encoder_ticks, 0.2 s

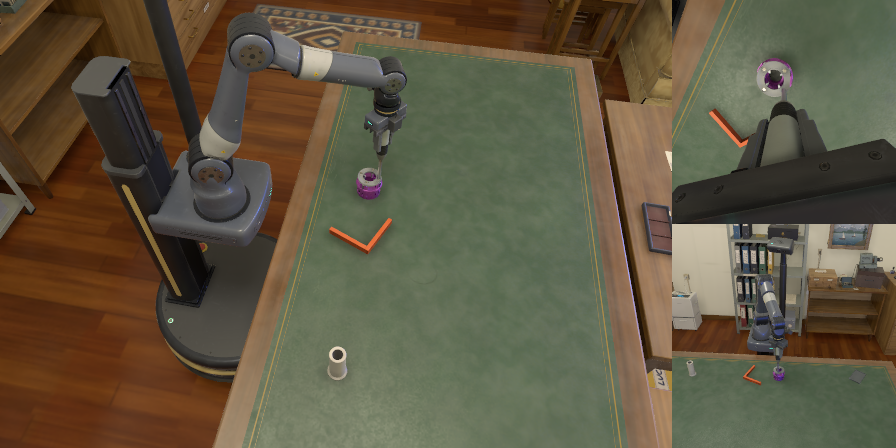R joints -20 29 77 0 74 57, 496 157 214, 0 0 -100, 60 80 0, 32. Torso joints 430. Base. Camera 555 -859 1205, -11 58 -80, 98 19 0
1822,2374,2928,2043,2890,2695,32,430,0,0,2048

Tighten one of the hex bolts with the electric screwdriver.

1822,2375,2936,2042,2879,2695,0,430,0,0,2048
